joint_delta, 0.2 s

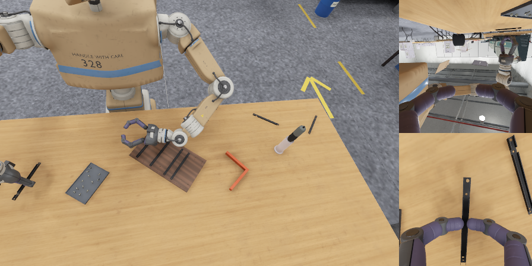R joints 107 37 -124 79 -66 16 -112, 459 -361 807, 1 0 -100, -43 -90 -1, 4, tips 0 -11 130, 0 10 131. L joints 59 37 -87 90 -16 49 -42, 333 11 895, -26 -97 0, 97 -26 0, 28, tips 0 22 130, 0 -22 130. Torso joints 423. Base. Camera 779 147 1637, -46 21 -86, 21 97 12

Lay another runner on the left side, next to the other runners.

R539543516596466484539496t500508495i500488493 Lt500500500i500500500
